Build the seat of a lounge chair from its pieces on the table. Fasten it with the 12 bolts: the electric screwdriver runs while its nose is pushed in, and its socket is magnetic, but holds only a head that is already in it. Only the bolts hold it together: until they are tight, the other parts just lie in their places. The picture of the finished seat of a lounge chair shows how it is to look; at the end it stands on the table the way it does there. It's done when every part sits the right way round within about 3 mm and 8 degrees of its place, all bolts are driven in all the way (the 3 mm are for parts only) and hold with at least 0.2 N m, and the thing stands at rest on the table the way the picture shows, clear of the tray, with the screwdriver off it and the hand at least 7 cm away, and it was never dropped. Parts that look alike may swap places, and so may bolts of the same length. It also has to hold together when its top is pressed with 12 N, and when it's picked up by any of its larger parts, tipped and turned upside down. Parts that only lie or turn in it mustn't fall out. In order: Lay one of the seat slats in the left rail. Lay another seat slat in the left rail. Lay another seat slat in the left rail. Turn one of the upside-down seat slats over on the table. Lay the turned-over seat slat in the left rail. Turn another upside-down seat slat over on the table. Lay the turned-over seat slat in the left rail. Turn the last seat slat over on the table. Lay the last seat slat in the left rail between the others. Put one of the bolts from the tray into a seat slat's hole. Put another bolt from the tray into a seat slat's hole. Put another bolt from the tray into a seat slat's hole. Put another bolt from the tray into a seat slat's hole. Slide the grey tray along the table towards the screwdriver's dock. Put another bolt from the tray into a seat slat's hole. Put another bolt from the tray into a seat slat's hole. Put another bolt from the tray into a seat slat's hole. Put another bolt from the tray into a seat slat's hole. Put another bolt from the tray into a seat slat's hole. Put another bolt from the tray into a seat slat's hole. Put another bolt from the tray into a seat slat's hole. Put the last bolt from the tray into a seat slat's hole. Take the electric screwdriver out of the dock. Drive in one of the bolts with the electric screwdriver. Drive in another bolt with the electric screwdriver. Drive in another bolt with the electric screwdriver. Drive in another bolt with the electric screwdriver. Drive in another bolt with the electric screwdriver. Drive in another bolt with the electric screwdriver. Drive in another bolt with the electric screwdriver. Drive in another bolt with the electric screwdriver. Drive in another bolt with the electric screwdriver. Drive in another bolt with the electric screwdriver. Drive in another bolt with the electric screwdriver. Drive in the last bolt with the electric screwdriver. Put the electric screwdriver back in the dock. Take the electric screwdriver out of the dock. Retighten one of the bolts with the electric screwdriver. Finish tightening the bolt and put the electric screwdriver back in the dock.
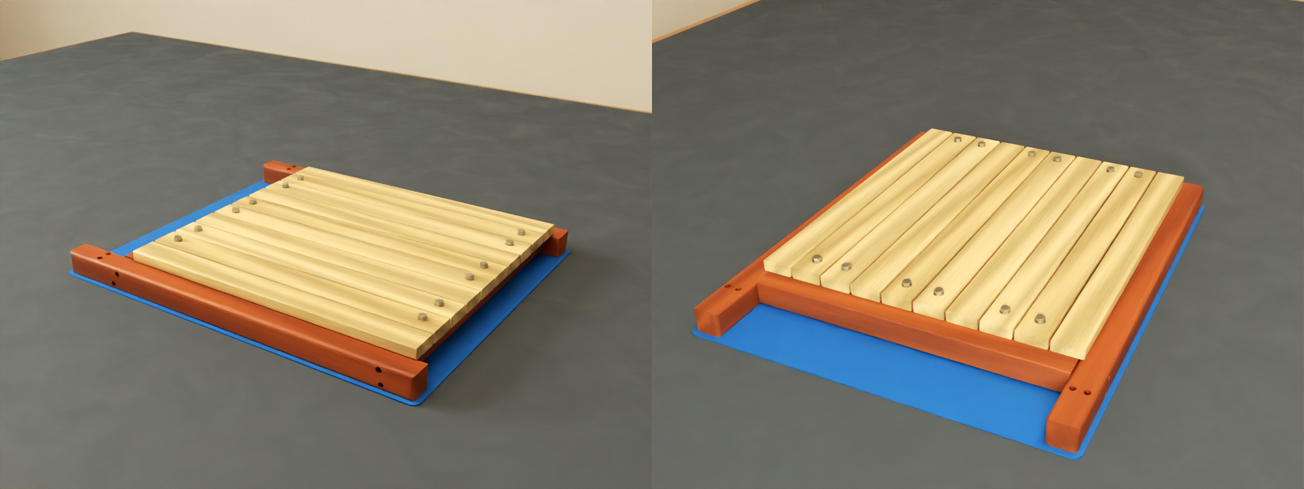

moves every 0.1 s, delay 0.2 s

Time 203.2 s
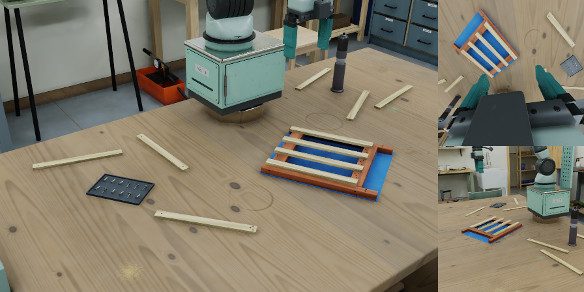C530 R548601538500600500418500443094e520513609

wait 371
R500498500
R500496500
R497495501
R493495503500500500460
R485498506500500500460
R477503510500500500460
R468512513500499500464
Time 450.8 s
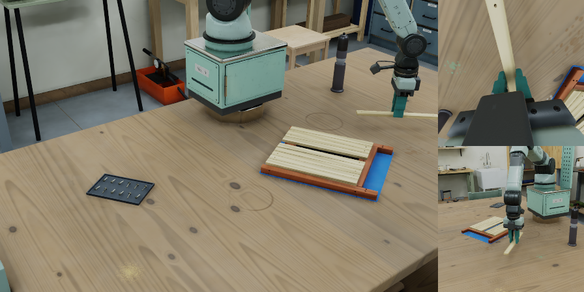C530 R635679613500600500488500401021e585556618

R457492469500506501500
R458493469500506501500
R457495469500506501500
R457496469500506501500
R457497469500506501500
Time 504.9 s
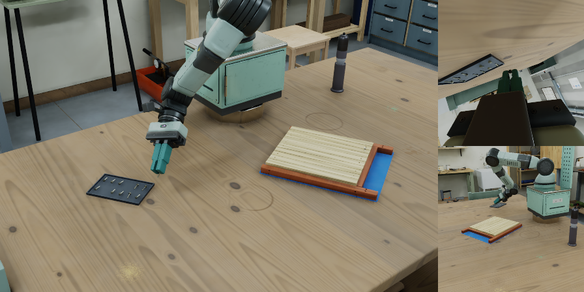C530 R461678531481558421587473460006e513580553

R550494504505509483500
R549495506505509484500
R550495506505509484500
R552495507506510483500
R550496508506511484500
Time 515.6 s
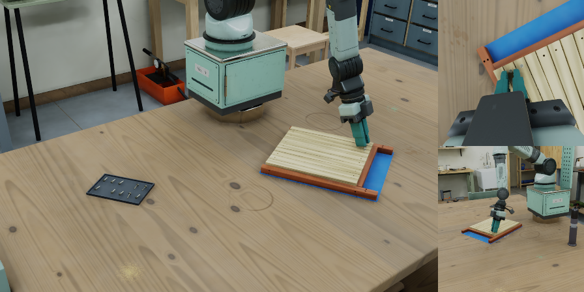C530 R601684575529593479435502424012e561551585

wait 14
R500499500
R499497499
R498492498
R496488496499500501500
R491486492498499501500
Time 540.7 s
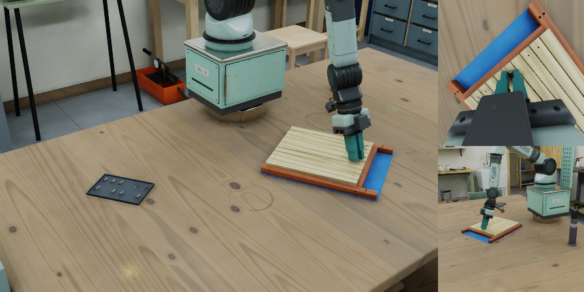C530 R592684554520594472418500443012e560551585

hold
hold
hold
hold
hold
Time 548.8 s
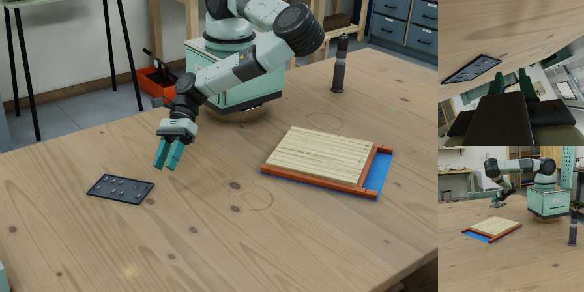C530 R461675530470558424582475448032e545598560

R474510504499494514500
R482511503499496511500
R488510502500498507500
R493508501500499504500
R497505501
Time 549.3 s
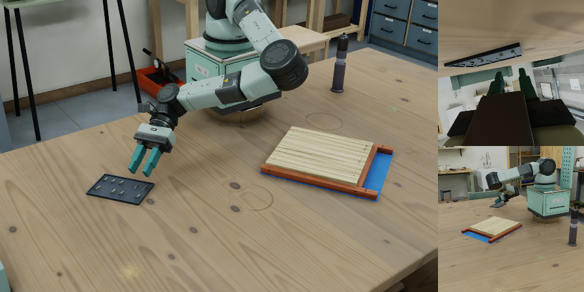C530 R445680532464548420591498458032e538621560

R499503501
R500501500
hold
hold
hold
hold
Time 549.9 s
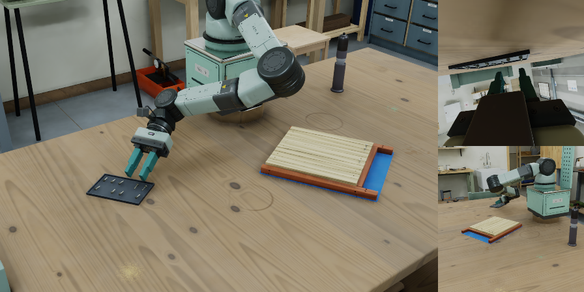C530 R444682532464547420591500459032e537622560

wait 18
R500500500500500500479
hold
hold
hold
R500501500
R500503500
R500506500
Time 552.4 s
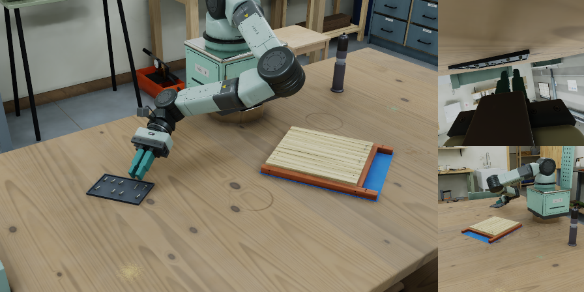C530 R444682532464547420591500459011e537622560

R500508500
R500510500
R500509500
R500507500
R500506500
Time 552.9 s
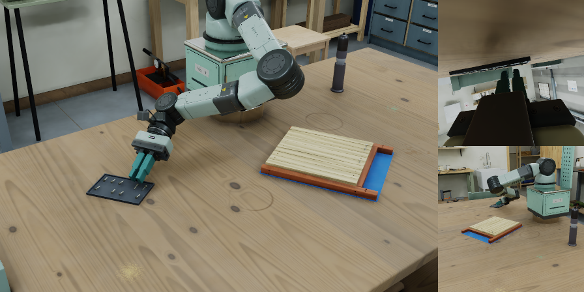C530 R444686532464547420591500459011e537624561

R500505500
hold
hold
R500501500500500500489
hold
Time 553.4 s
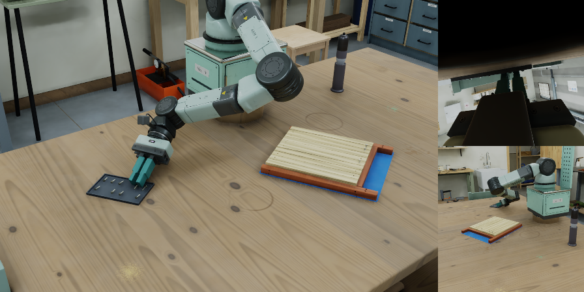C530 R444688532464547420591500459011e537626561

hold
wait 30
R500500500
R501498500
R502495500500500499500e500492497
R503491500500501498500
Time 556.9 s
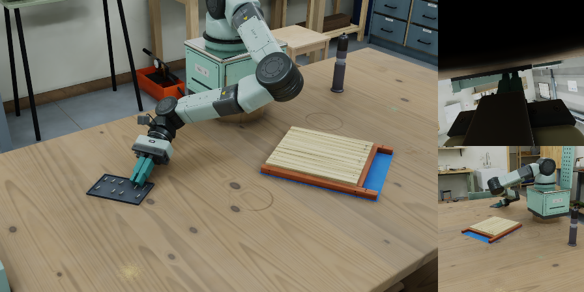C530 R444688532464547420591500459006e537626561

R507489500500502495500
R515486500500503492500
R523485499500505489500
R530487500501506486500
R536489501501507483500
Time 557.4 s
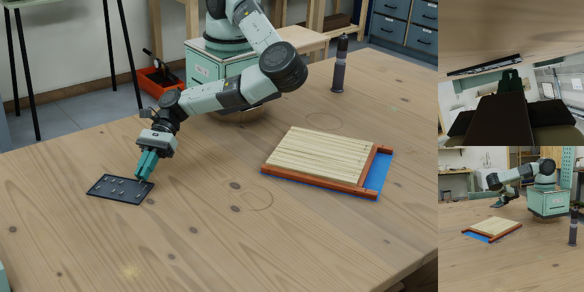C530 R450682532465550421589490455006e540615560

R540491501501508482500
R541492502501508483500
R543492502501508483500
R543494503501508483500
R543495504502509483500
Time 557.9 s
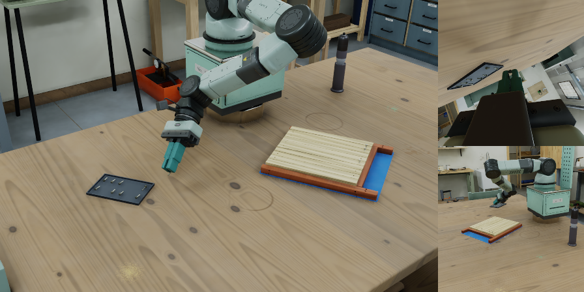C530 R468677533471560425576468444006e548596561

R544495505502510483500e508453515
R543495505502510483500
R543496505502510484500
R543496506503510484500
R543497506503510484500
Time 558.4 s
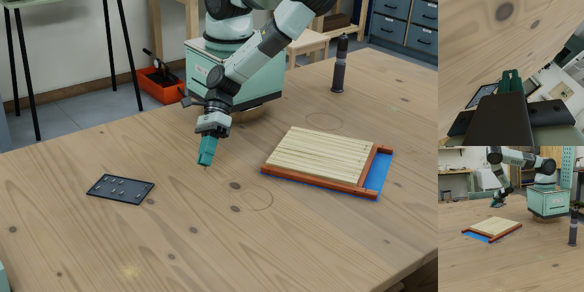C530 R490675535478569431553449432006e554573568

R541497507503511485500
R542497508504511485500
R544497509504512484500
R545497509504512485500
R545498509504512485500
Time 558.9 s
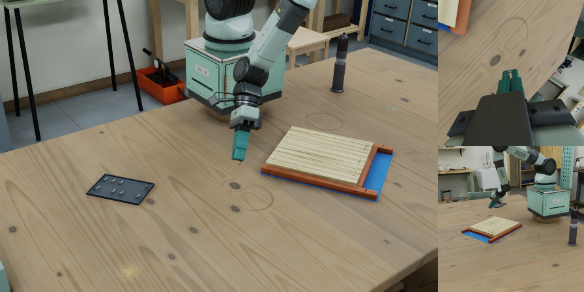C530 R512673538485577438524442422006e556556578

R543498509504511486500
R543498510504512486500
R544498510505512486500
R544499510505512486500
R544499511506513486500
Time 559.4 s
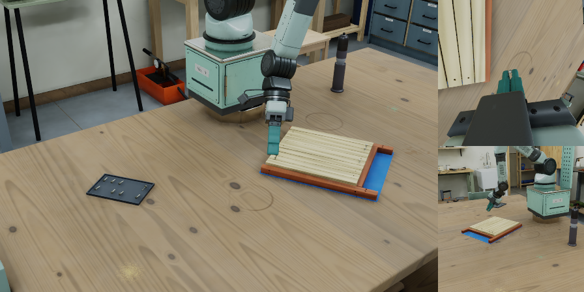C530 R537672543495584447487446416006e556544587

R543499511506513487500
R543499511506513487500
R544499511506514487500
R544500512507514487500
R542501512507513488500
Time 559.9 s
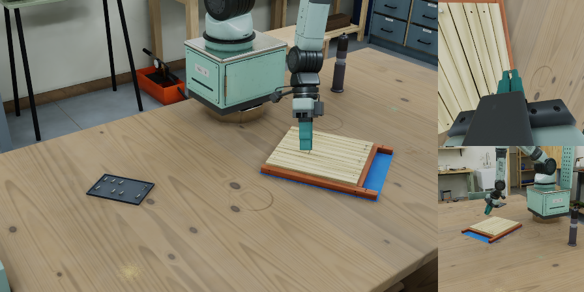C530 R558672548503589455459460418006e557540592

R542501513507513488500
R540502513507513489500
R539503513507513489500
R536505513508514490500
R532507513508513490500
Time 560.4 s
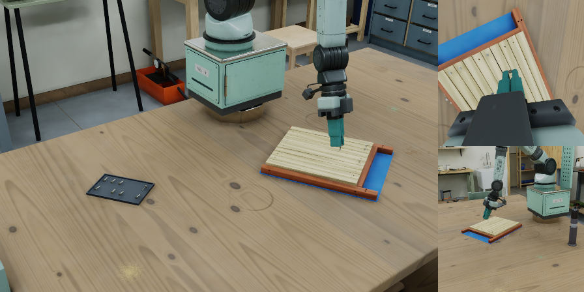C530 R581672554513593464432482429006e560540595

R526509511507511492500
R520510508505509493500e498510487
R513511506503506495500
R507509503502503497500
R503507502
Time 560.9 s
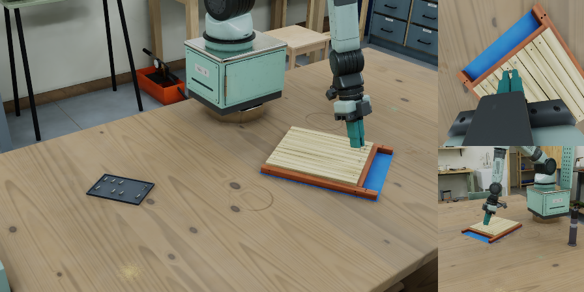C530 R594677559519594471418499442006e561545591

R501504500
hold
hold
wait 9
R500502500
R500505500
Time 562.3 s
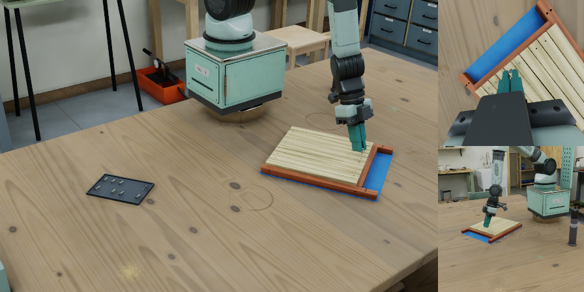C530 R594679560520594472418500443006e561546589

R500508500
R500509500
R500507500
R500504500
R500502501
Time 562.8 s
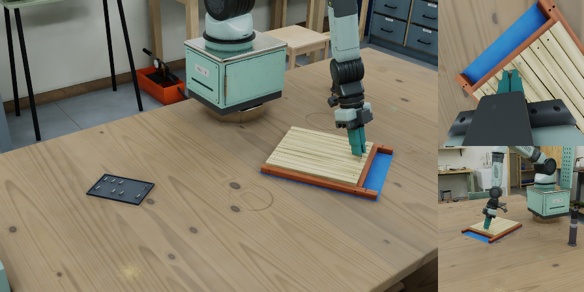C530 R595683560520594472418500443006e562549587

hold
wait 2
R499502501
R499502500
R500501500
R500502501
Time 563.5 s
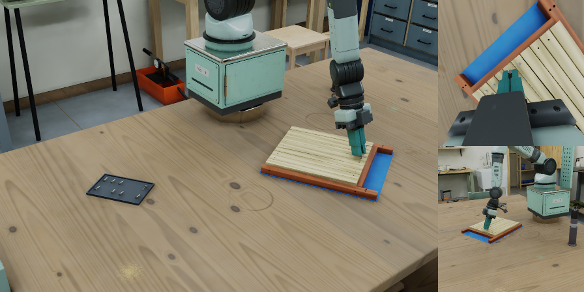C530 R595683560521594471418500443006e561550587

hold
hold
R499501501
hold
hold
hold
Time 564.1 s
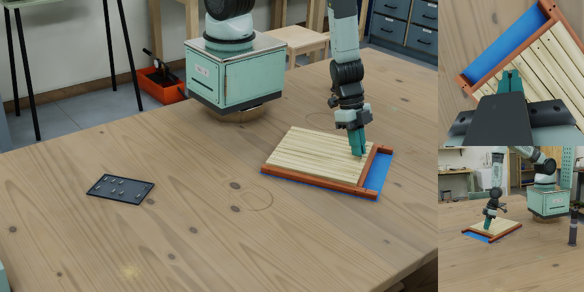C530 R595683560520594471418500443006e562550587

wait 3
Re511500511
hold
hold
R500501500
hold
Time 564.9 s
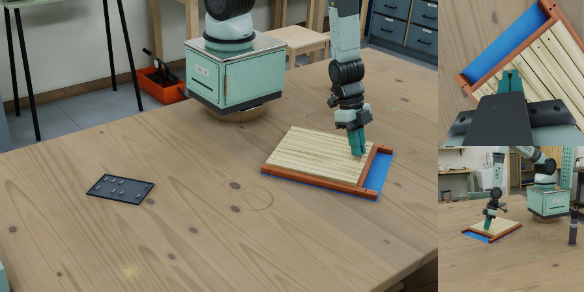C530 R594683560520594472418500443006e564549590

R500501500
hold
R500502499
R501502500
R501502500
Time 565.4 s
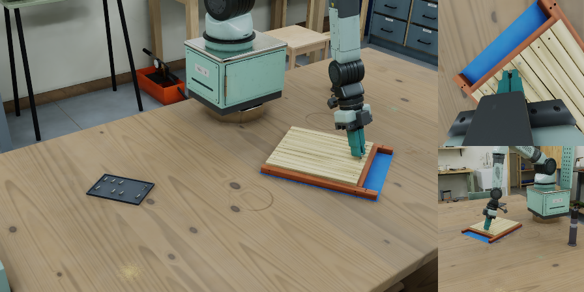C530 R594683560520594472418500443006e564550590

R501502501
hold
R500501500
hold
hold
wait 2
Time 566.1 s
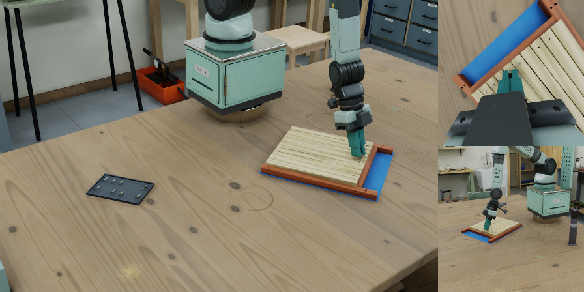C530 R595684560520594472418500443006e564550590

hold
hold
hold
R500501500500500500515e505501505
R500501500500500500506
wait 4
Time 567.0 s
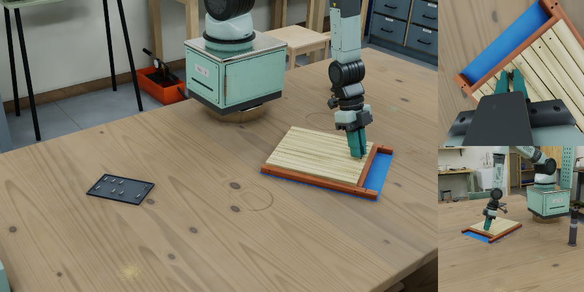C530 R595684560520594472418500442012e566550591

hold
hold
hold
hold
hold
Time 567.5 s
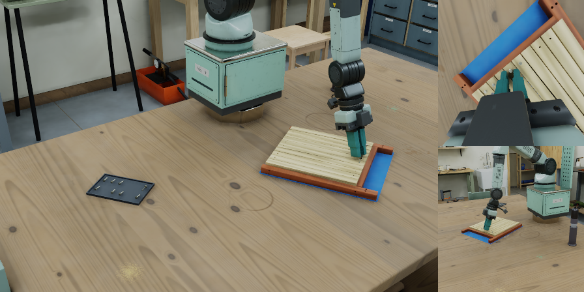C530 R595684560520594472418501442012e566550591

hold
hold
hold
hold
hold
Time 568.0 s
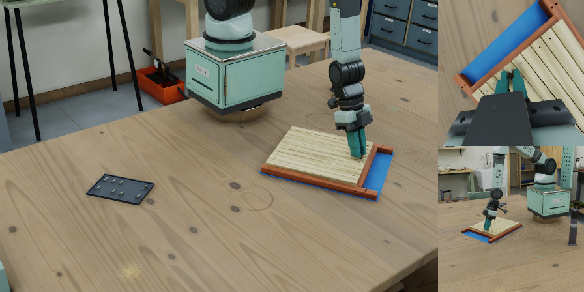C530 R595684560520594472418501442012e566550591

hold
hold
hold
hold
hold
hold
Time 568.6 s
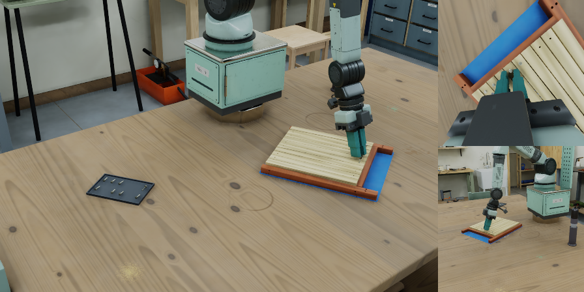C530 R595684560520594472418501442012e566550591

hold
hold
hold
hold
hold
hold
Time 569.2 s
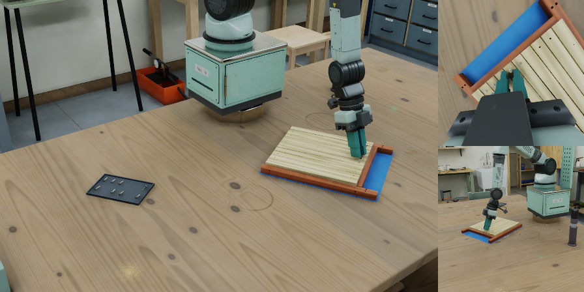C530 R595684560520594472418501442012e566550591

hold
hold
hold
hold
hold
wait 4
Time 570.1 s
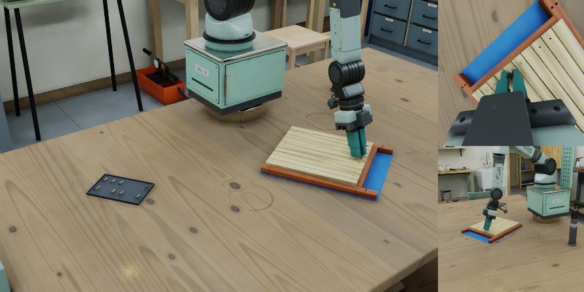C530 R595684560520594472418501442012e566550591

hold
hold
hold
hold
hold
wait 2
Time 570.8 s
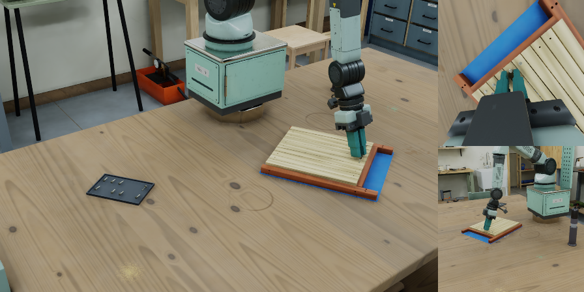C530 R595684560520594472418501442012e566550591

hold
hold
hold
hold
hold
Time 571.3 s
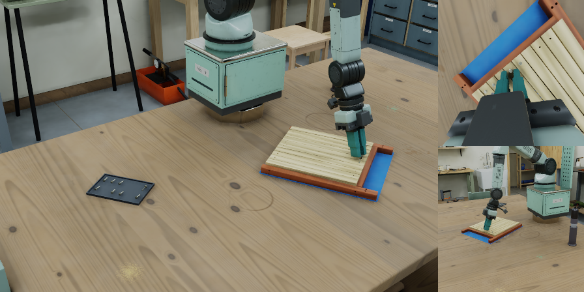C530 R595684560520594472418501442012e566550591

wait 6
R499499499
R499496499
R498491498499499501500
R496487495499497501500
R490484490499494502500
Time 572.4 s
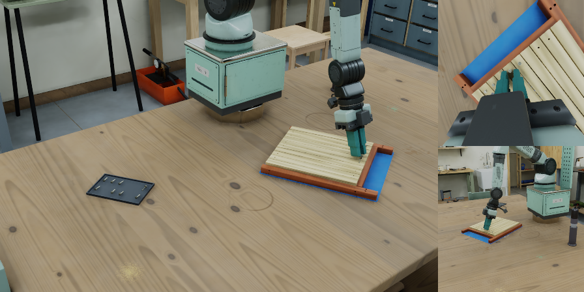C530 R594683560520594472418500443012e565550591

R483484484498490503520
R475485479497487504500
R469488476496484505500
R462490473496483506500
R458493473495483507500
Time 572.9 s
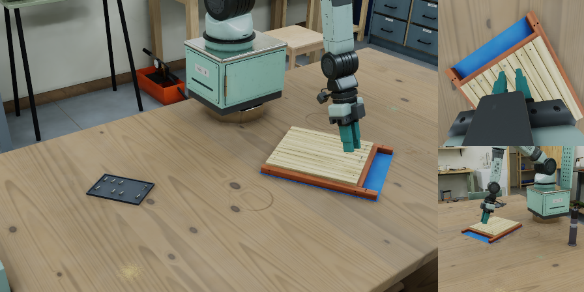C530 R586675553520594472429494430027e558543590

R455494475493484508500
R455495478492484509500
R455497481491485510500
R455497483491486511500
R457497485491486512500
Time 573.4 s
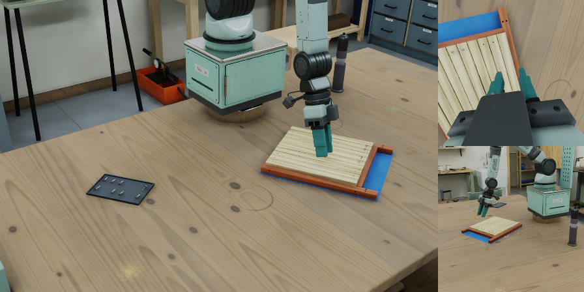C530 R564672541516593467454477414032e545539583

R456497486490487513500
R454499487490487513500
R455500488491487513500
R455500490492487513500e504509494
R455500491492488514500
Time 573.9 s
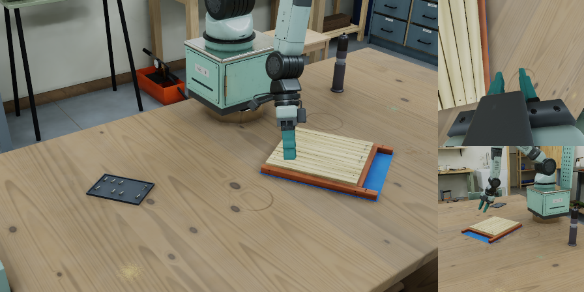C530 R539670533505588454486455412032e546541582

R454500491492488514500
R456501492492488514500
R456501493493489514500
R456501494493489515500
R454500494493489515500
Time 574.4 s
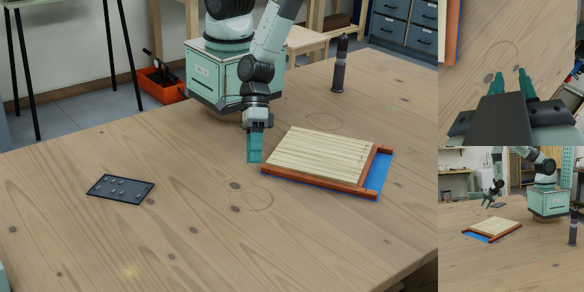C530 R518671529496582443515444418032e548546579

R454501495493489516500
R454502497494489516500e500532482
R455503498494490516500
R453503498494490517500
R454503499495490517500
